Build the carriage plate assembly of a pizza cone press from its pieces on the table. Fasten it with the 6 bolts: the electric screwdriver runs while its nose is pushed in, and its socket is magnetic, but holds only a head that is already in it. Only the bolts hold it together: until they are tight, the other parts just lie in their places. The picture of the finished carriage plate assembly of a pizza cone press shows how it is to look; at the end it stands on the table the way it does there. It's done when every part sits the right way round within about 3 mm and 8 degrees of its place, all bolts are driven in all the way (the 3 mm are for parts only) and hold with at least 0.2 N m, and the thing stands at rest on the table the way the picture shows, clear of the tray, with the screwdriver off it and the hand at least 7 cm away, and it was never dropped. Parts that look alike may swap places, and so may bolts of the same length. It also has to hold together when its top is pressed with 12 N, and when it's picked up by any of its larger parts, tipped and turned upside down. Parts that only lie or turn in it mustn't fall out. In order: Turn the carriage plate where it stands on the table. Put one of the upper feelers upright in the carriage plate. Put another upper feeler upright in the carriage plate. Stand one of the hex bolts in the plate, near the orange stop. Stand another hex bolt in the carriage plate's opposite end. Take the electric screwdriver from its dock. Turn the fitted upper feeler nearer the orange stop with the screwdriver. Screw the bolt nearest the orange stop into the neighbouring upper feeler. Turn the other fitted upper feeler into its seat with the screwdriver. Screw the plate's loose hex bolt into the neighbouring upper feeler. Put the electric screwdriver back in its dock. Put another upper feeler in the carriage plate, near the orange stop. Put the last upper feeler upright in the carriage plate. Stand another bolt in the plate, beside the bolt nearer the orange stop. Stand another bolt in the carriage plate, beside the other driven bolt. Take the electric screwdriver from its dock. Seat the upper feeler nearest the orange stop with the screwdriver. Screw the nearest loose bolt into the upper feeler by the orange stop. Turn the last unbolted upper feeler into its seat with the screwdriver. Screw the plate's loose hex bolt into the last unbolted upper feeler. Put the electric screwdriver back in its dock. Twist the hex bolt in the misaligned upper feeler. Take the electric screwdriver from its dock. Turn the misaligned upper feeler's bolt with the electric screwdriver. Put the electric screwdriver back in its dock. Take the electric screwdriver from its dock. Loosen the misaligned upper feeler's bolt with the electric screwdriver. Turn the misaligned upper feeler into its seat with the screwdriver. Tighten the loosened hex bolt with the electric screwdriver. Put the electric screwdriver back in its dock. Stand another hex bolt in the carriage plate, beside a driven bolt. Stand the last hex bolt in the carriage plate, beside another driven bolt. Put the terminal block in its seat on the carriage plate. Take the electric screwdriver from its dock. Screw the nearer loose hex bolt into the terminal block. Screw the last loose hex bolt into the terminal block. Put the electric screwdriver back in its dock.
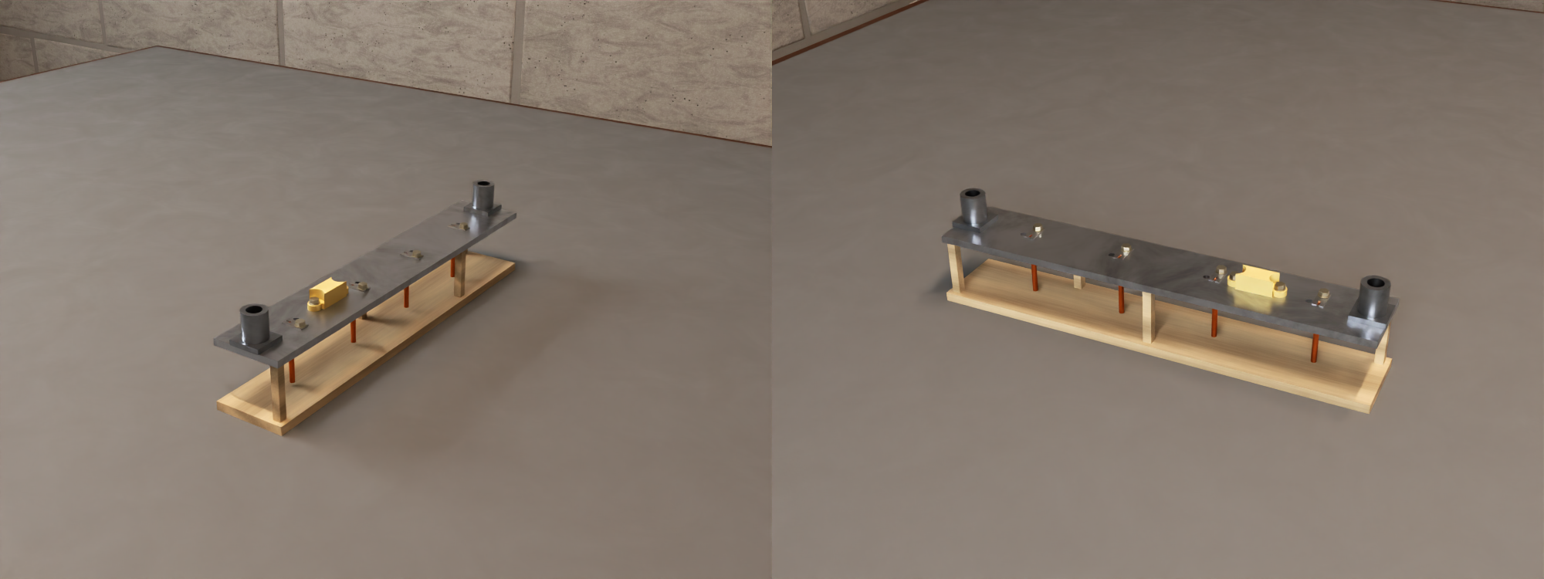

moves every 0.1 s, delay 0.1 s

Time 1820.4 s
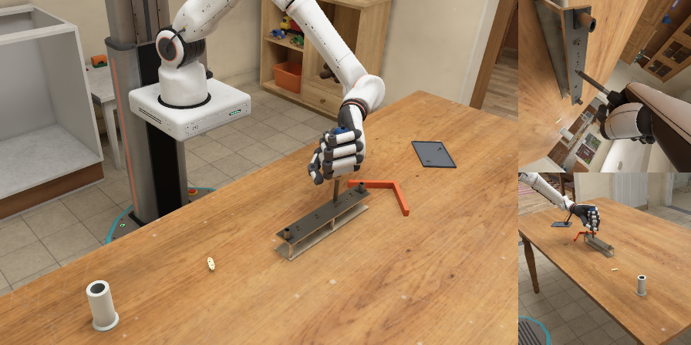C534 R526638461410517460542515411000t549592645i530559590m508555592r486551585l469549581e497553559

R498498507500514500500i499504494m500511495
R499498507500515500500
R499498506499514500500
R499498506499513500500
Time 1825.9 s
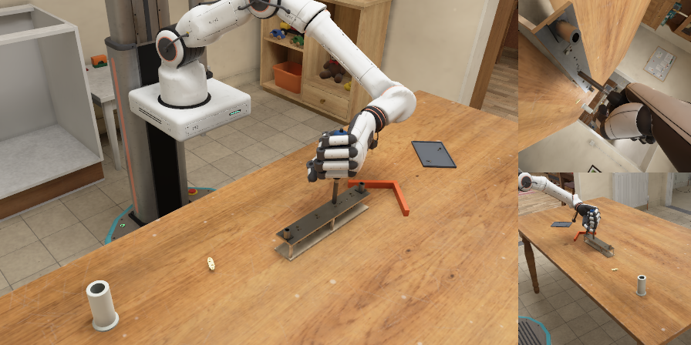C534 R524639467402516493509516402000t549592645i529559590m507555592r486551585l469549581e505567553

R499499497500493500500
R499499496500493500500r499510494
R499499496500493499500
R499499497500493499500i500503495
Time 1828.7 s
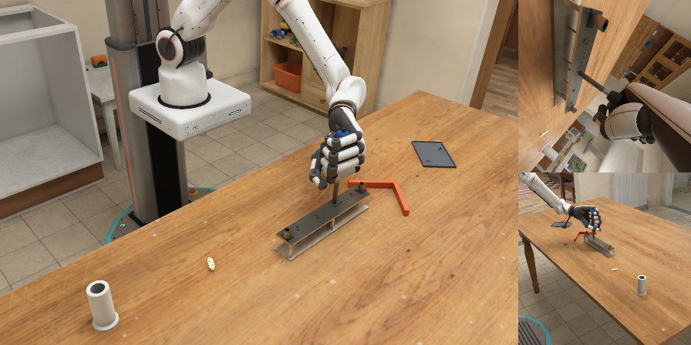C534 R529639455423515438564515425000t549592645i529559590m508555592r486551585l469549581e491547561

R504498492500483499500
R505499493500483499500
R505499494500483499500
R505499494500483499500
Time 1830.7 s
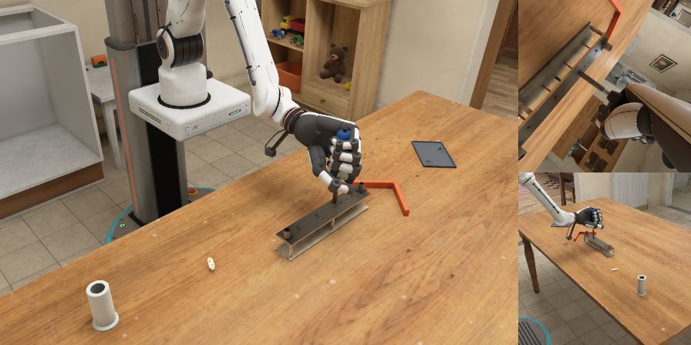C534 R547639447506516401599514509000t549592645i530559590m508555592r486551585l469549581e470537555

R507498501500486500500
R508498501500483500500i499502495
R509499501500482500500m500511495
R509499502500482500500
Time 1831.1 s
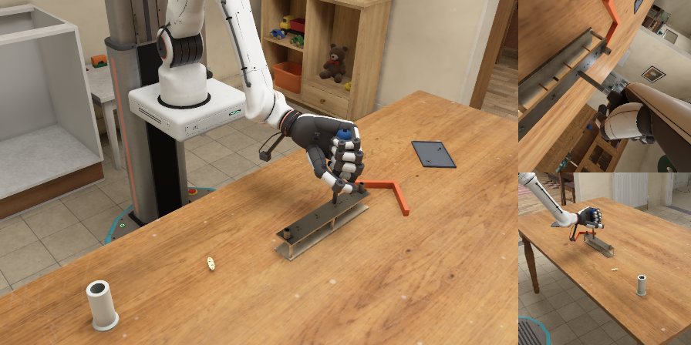C534 R550639448523515404596515525000t549592645i530560590m508555592r486551585l469549581e467538552

R509500503501482500500
R509500504501481500500
R509499504500481500500
R508499505500482500500l501507491
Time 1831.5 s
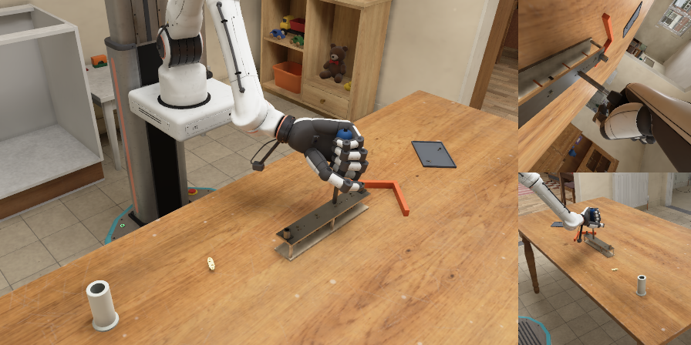C534 R556639449547515413586515549000t549592645i529559590m508555592r486551585l469549581e465541546

R508499506500482500500
R508499506500482500500
R508499507501481500500r498510495
R507499507501482500500l500506492
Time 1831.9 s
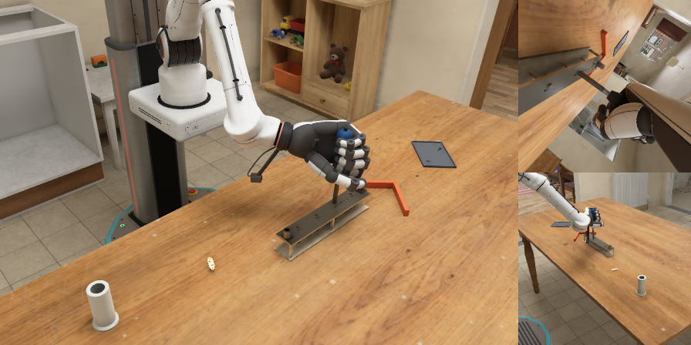C534 R561639453568515429570515570000t549592645i529560590m508555592r486551585l469549581e464546539

R507499508500482499500
R506499508500482499500
R505499509500482500500
R505499509500483500500
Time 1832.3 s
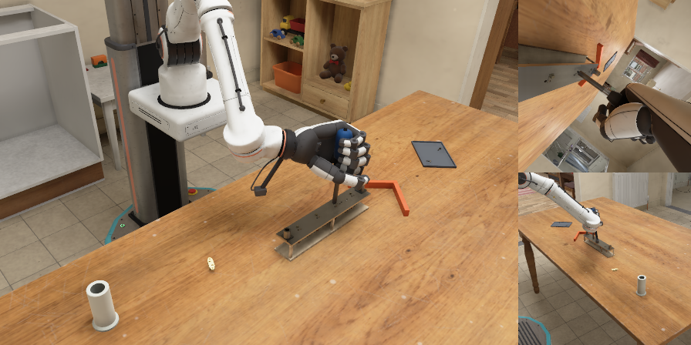C534 R564639457584514447551515585000t549592645i529559590m508555592r486551585l469549581e465553532

R505499509500483500500l500506492
R504499510500482500500
R504498510500482500500r499510495
R503499510500483500500
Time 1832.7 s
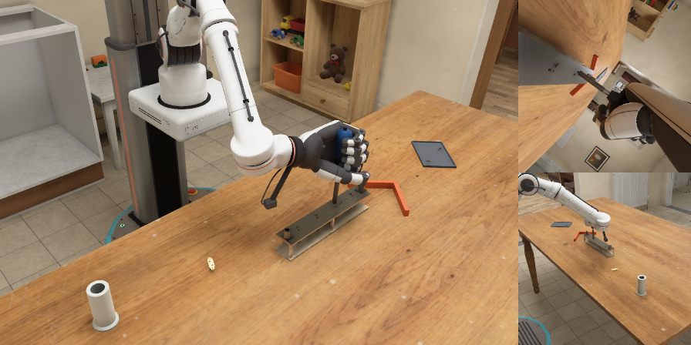C534 R566639462595515471527515595000t549592645i529559590m508555592r486551585l469549581e467562525

R502499511500483500500m499511496
R502499511500482500500
R501499510500483500500
R500499507501490500500
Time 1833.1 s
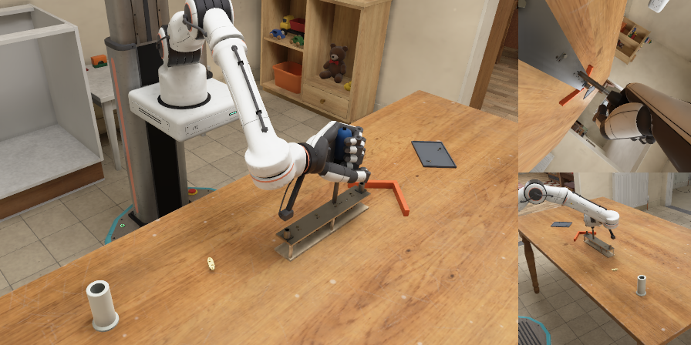C534 R567639468599514497501515599000t549592645i529559590m508555592r486551585l469549581e471574519

R500499503501497500500
Ri500502496
R500499501500500500500
hold
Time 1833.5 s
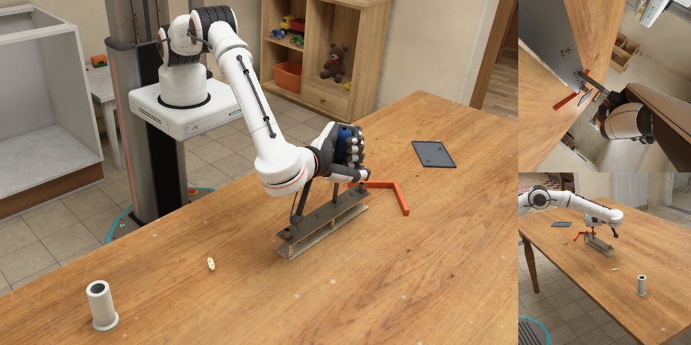C534 R567639471598514510488515598000t549592645i529559590m508556592r486551585l469549581e473579517

Rl500506491
Rm500510495
Rr499510494
hold
hold
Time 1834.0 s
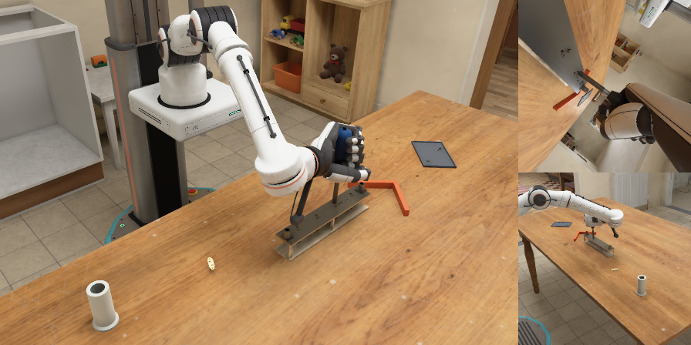C534 R567639470598515510488515598000t549592645i529560590m508556592r486551585l469549581e473579517

hold
hold
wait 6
R499498501m499510495
R499497500
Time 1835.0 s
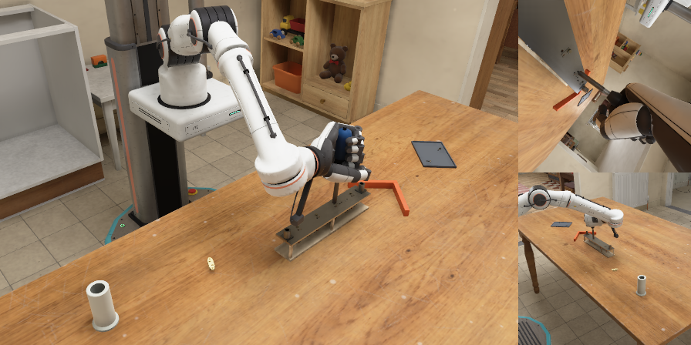C534 R567639470598515510488515598000t549592645i529560590m508555592r486551585l469549581e473579517

R499494500
R498493499500502501500r498510494
R498494496500507501500
R499496494500512501500
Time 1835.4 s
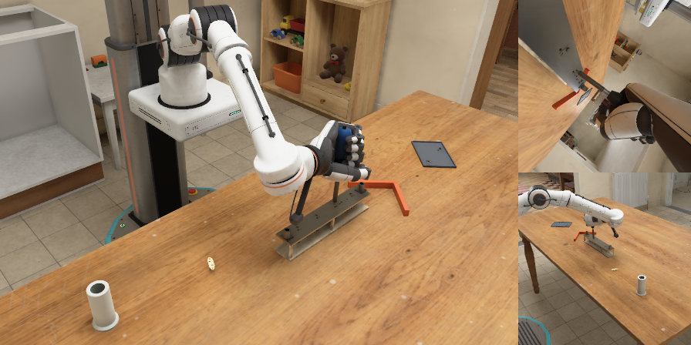C534 R567638470599514510488515598000t549592645i529560590m508555592r486551585l469549581e472578518

R498497494500514501500
R497498494500514502500
R496499493501514502500
R496498493501514501500
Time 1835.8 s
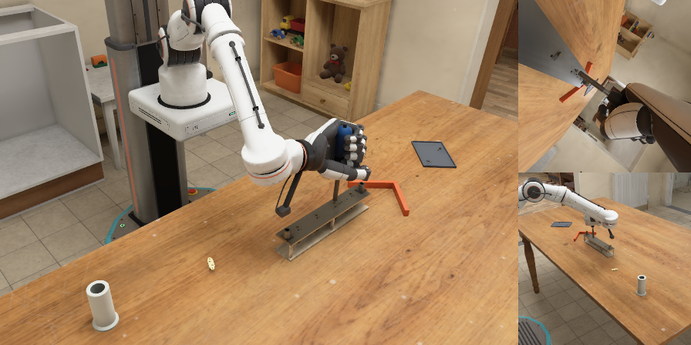C534 R567637466598514490508515599000t549592645i529559590m508555592r486551585l469549581e469568522

R496498492500514501500r499510495
R496497492500514502500
R495497494500514502500
R495498495500515501500
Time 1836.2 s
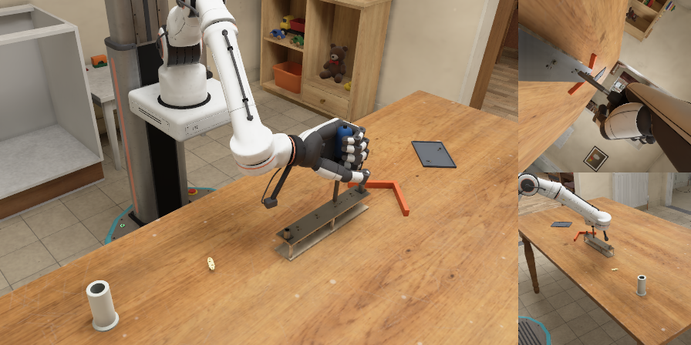C534 R566637461594514469529514595000t549592645i529560590m508555592r486551585l469549581e466560526

R496498495501515501500
R495498495501514501500
R494498495500514501500
R493499496500514501500
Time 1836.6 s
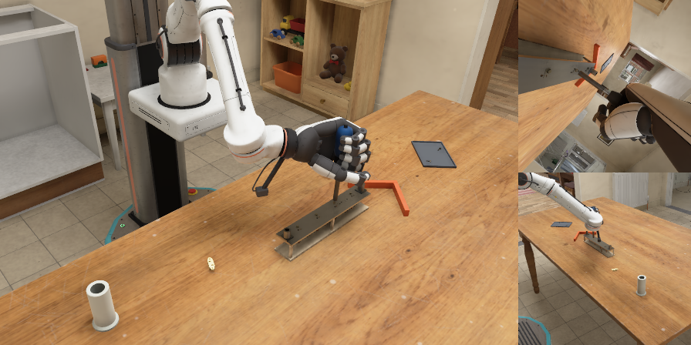C534 R564637457585514449549514586000t549592645i529560590m508555592r486551585l469549581e464552532

R493498497501515501500
R492497497501515501500
R492498496500514501500
R493498496500514501500
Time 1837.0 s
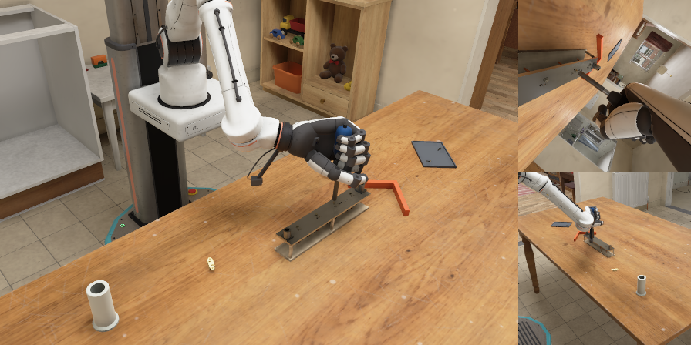C534 R561637454572515432567514573000t549592645i529560590m508555592r486551585l469549581e463546539

R494499496501514501500
R493498497501514501500
R493498498501515500500
R493498499501515500500
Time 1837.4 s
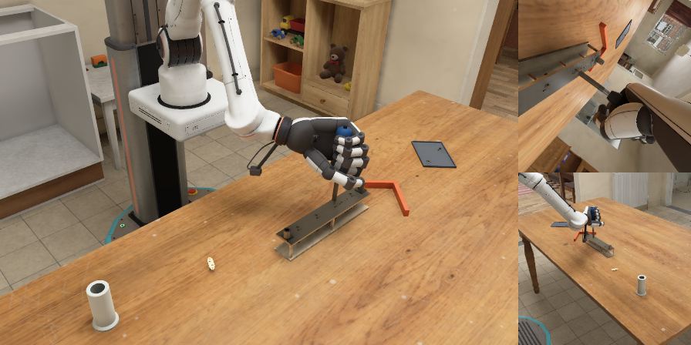C534 R557637450556515418581514557000t549592645i529560590m508555592r486551585l469549581e464542544

R492498500500514501500
R491498500500514501500
R491498500501515500500
R492499500501515500500
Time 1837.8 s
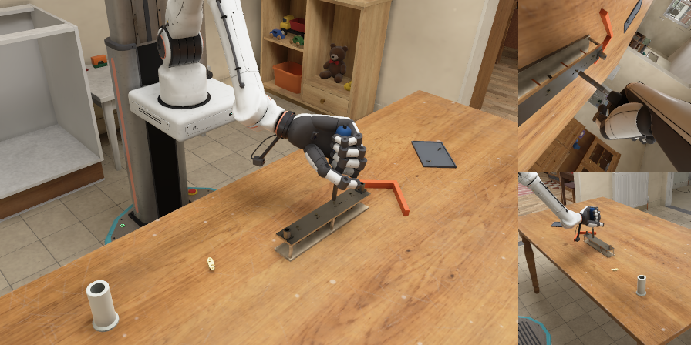C534 R553637449536515408591515538000t549592645i529560590m508555592r486551585l469549581e465538550

R492498500500514500500m500511495
R492497501500514500500r498510494
R492497500500515500500
R493497501500515500500
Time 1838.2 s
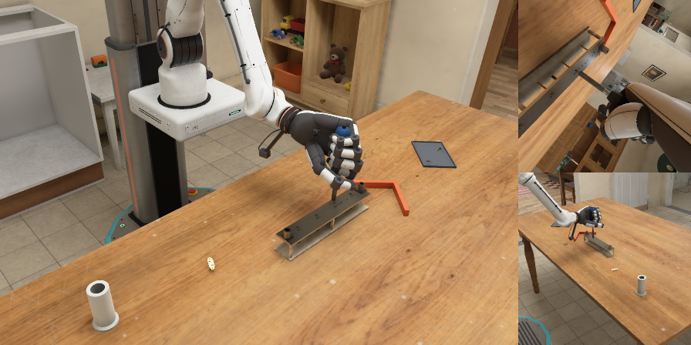C534 R548637448516515402597514518000t549592645i529560590m508556592r486551585l469549581e467537555

R493497501501515500500
R492497502501515500500
R492497503500515500500
R492497503500515500500
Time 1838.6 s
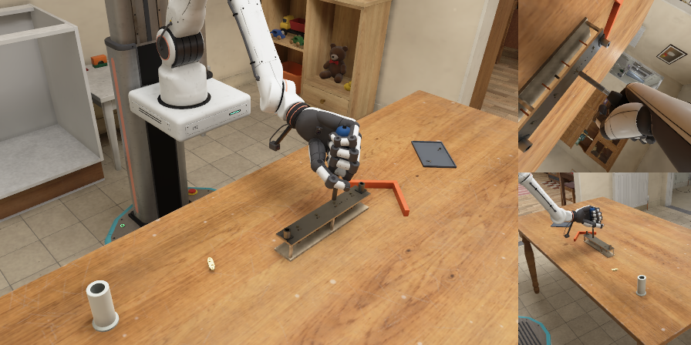C534 R544637447497516401599515499000t549592645i529560590m508555592r486551585l469549581e470536559

R493497503500515500500
R493497503500515499500
R493497504500515499500r499510495
R493498504500515500500
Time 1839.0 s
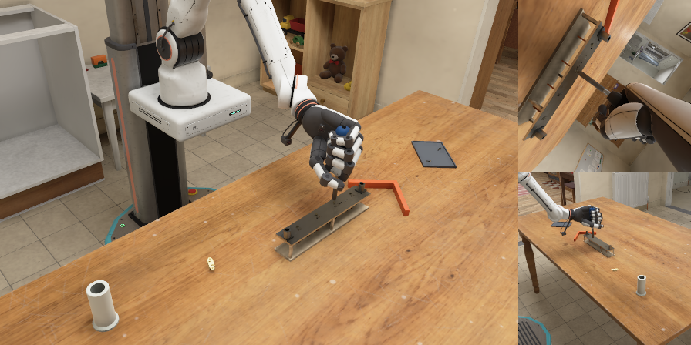C534 R540637448475516404596515477000t549592645i529560590m508555592r486551585l469549581e475537561

R493498505500515500500
R494498505500515500500
R495497505500515500500
R495498505500515500500
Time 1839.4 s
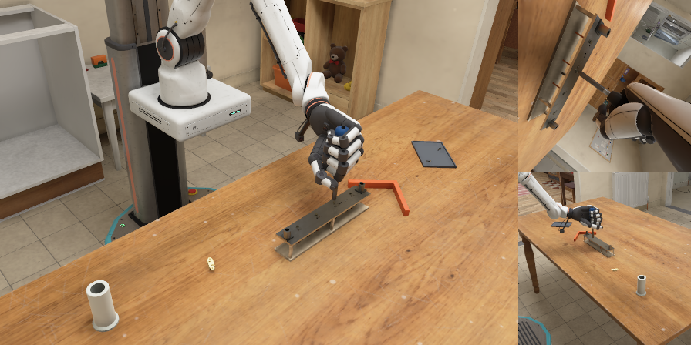C534 R535637451453516413588515455000t549592645i529560590m508556592r486551585l469549581e480539562

R495497505500515500500i500501496
R495498506500515500500
R495497506499515499500
R496498507499515499500
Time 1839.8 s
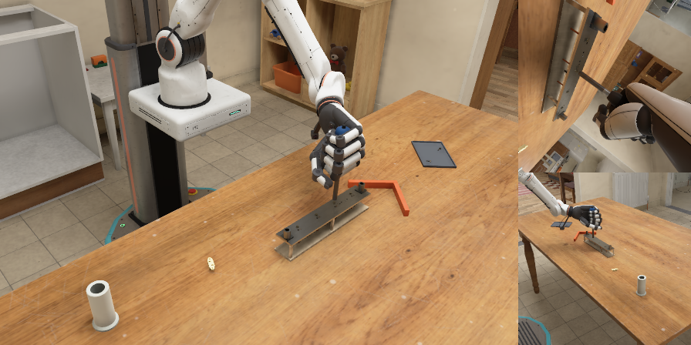C534 R531637453435516426576515437000t549592645i529559590m508556592r486551585l469549581e486542562

R496498507500515500500
R496498507500515500500
R496497507499515500500
R496497507499515500500
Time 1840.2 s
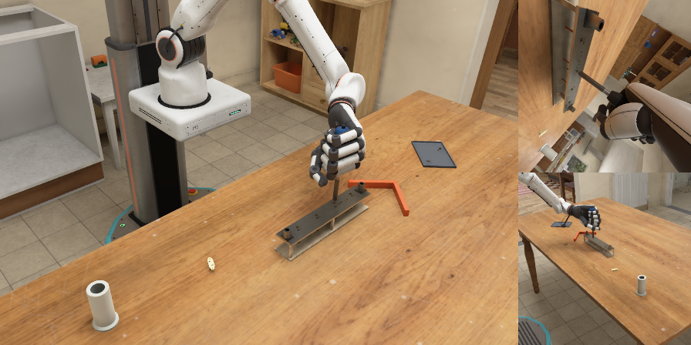C534 R528638457420516442560515422000t549592645i529559590m508556592r486551585l469549581e492547561

R497497507500515500500
R498497507500516500500
R498497507499515499500
R498497507499515500500
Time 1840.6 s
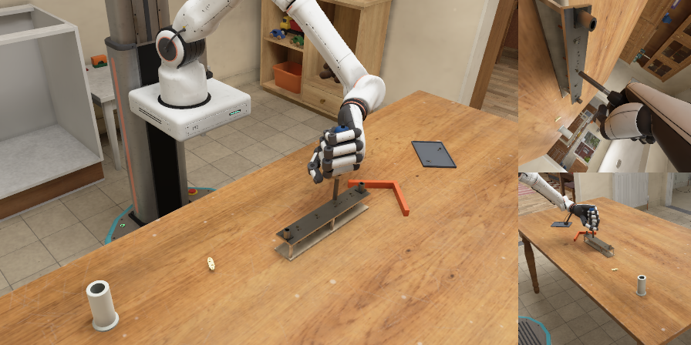C534 R526637461410516458544515411000t549592645i529559590m508556592r486551585l469549581e498553559

R499497507500515500500
R499498507500515500500
R499498507499514500500
R500498506499513500500i499501496
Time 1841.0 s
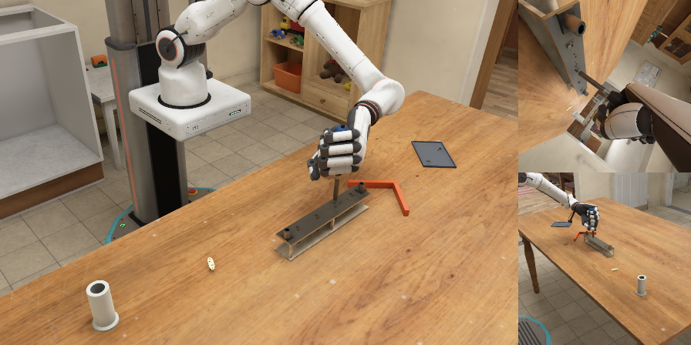C534 R525637465403516479523515404000t549592645i529559590m508556592r486551585l469549581e503561556

R500498504500510500500
R500498502500506500500
Rm499511495
hold
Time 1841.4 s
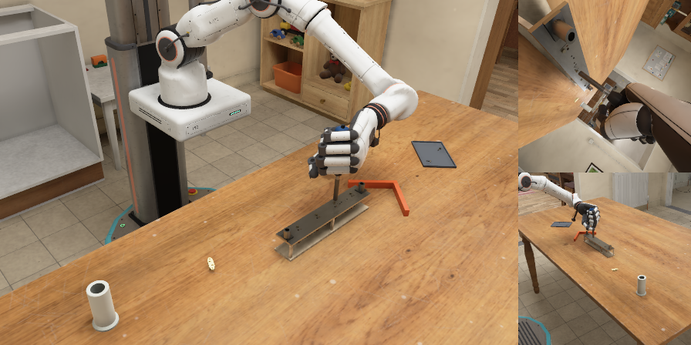C534 R525637468401515496507515401000t549592645i529560590m508556592r486551585l469549581e506567553

Rr499510494
Ri500501496
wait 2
R499498500500500498500
hold
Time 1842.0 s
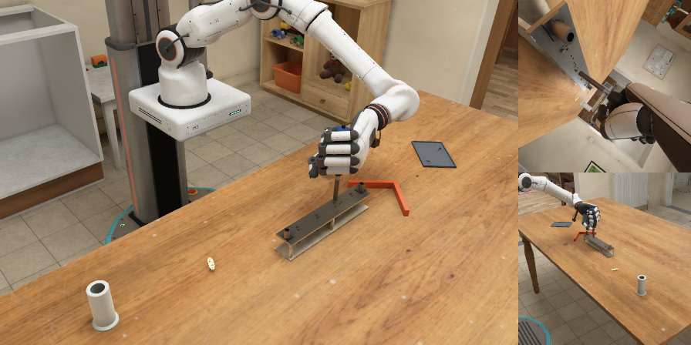C534 R525637468401515496506515401000t549592645i529560590m508556592r486551585l469549581e506568553

hold
hold
hold
hold
hold
hold
hold
Rr498510495
Ri500501496
hold
Rr499510495
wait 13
Rm500510495
hold
hold
hold
hold
hold
hold
R498500501
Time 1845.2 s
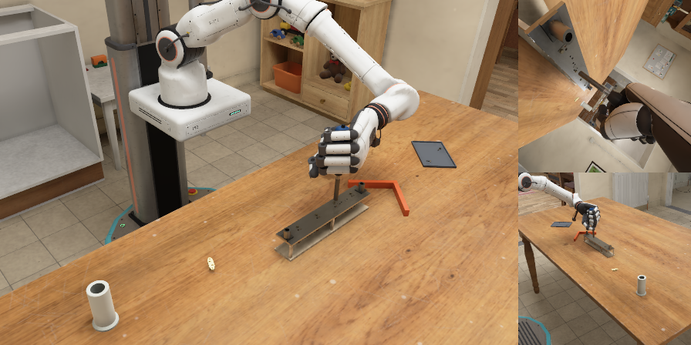C534 R525637468401515496506515401000t549592645i529559590m508556592r486551585l469549581e506568553

R498502501499501499500
R498502501499501500500
R499501501
hold
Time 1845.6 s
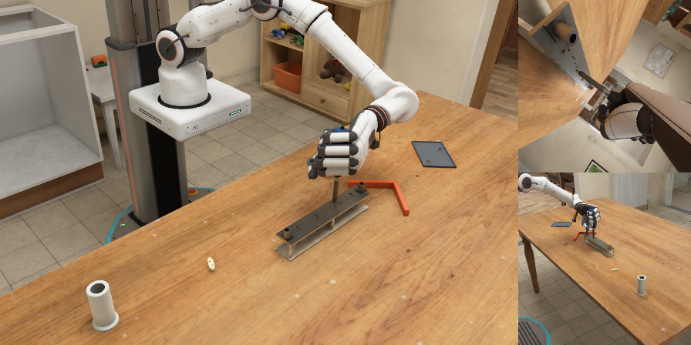C534 R524638469401515497505514401000t549592645i529559590m508556592r486551585l469549581e507569553

hold
Rr499510494
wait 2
Rl501507492
R498499500m499511495
R498500499500499499500
hold
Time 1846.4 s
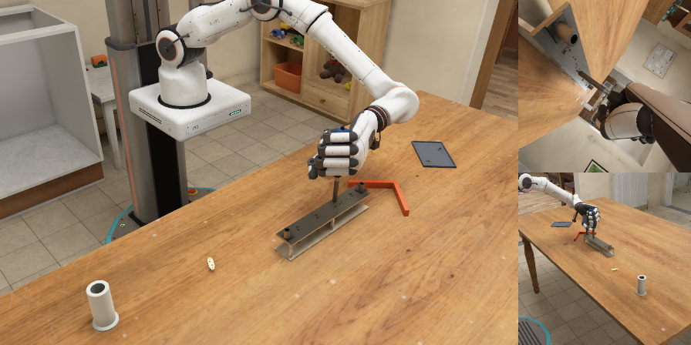C534 R525638469401515497505514401000t549592645i529560590m508555592r486551585l469549581e507569553

Rl500506492
R499499500r498510495
R499500500
R499500501
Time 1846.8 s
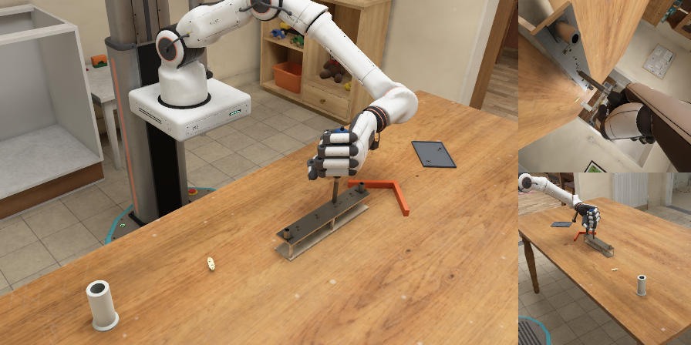C534 R524639468401515496506514401000t549592645i529560590m508556592r486551585l469549581e507569553

hold
hold
Rl500506492
R498499501
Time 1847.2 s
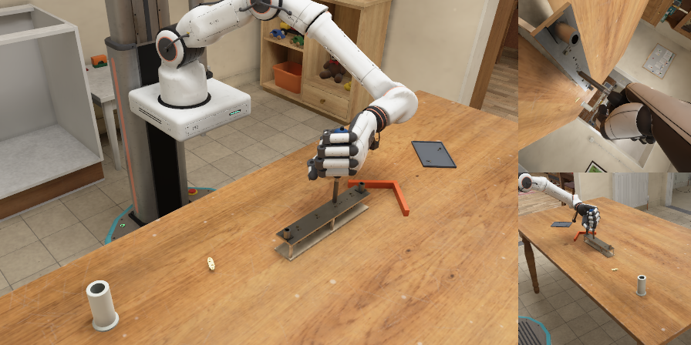C534 R524639469401515496506514401000t549592645i529559590m508556592r486551585l469549581e506568553

Rr499510495
R498499500
hold
R499498499500500500500m500511495
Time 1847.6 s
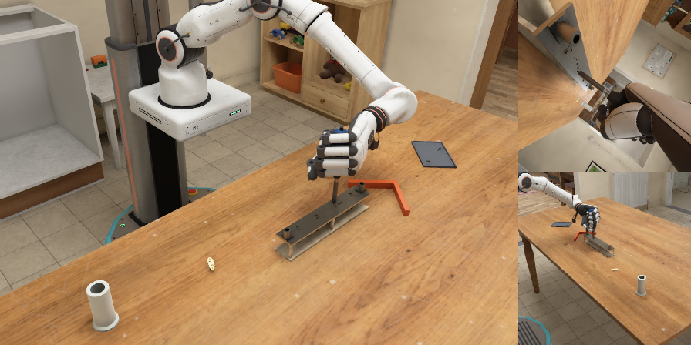C534 R524639469401515496506514401000t549592645i529559590m508556592r486551585l469549581e506568553

hold
R499499500
R499500500500499499500
R499500498500497499500
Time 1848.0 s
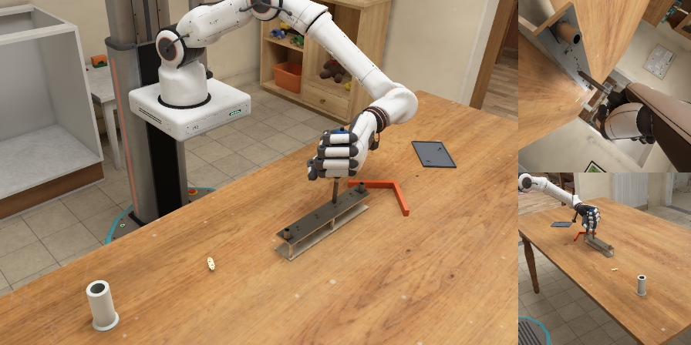C534 R524639468401515496506515401000t549592645i529559590m508556592r486551585l469549581e507569553

R498499497500494499500
R498500496500493499500
R498500496499493499500
R499500497499493500500
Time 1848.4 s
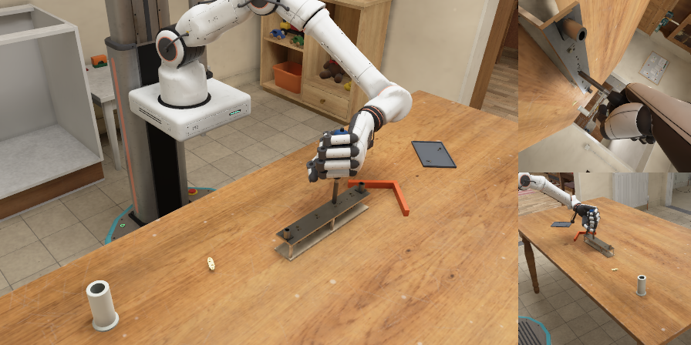C534 R524639467402515488514515402000t549592645i529559590m508556592r486551585l469549581e505565554

R499500497500493500500
R499500496500493499500
R499499497500494500500
R499499499
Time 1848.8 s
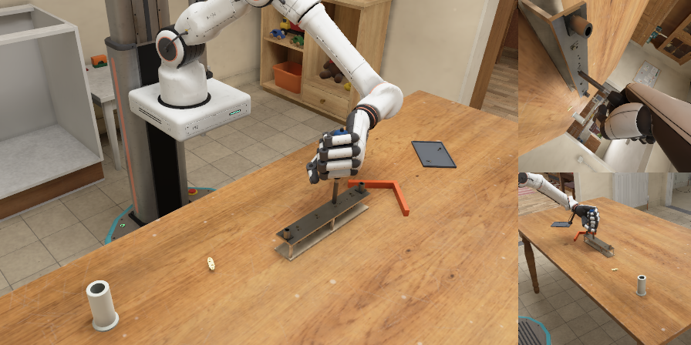C534 R525639464404515477525515404000t549592645i529559590m508556592r486551585l469549581e503561556

R499499500
hold
hold
hold
Rm499511496
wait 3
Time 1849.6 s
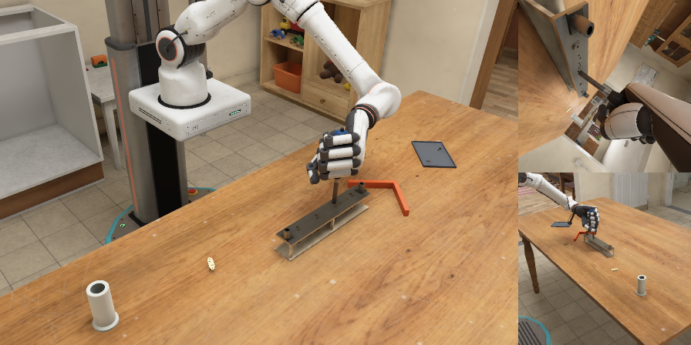C534 R525639464404515476526515405000t549592645i529559590m508556592r486551585l469549581e502560556

hold
hold
hold
Rr499510494
Rm500511495
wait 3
R499499497500494499500
R500499493500487499500
R500498491500484499500
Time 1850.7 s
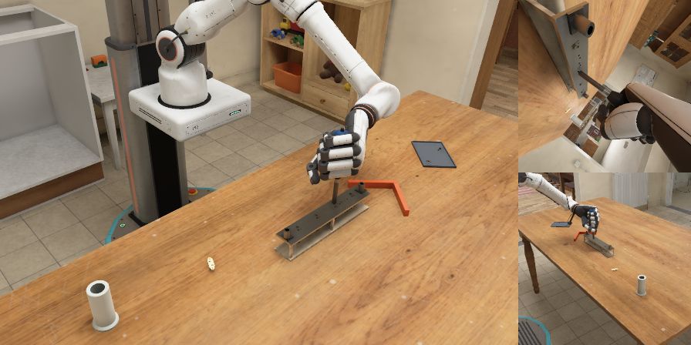C534 R525639463405515473530515406000t549592645i529559590m508556592r486551585l469549581e501559557

R501498491500483499500i499501497
R502499491500483499500
R502499491500483499500
R502498491500483499500
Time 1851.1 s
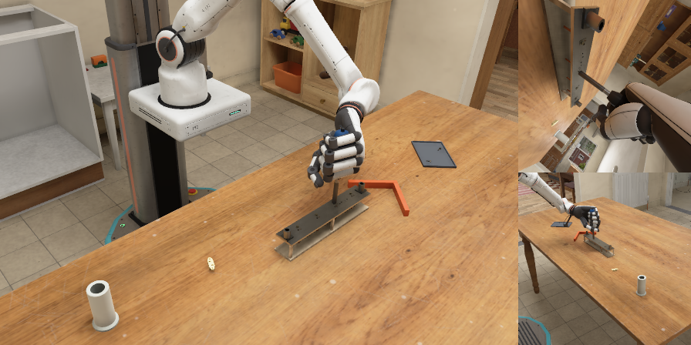C534 R527639458414515450551515416000t549592645i529560590m508556592r486551585l469549581e496551560

R503498492500483499500r498510495
R504498492500483499500m499510495
R504499492500483499500i500500496
R504499493500483499500
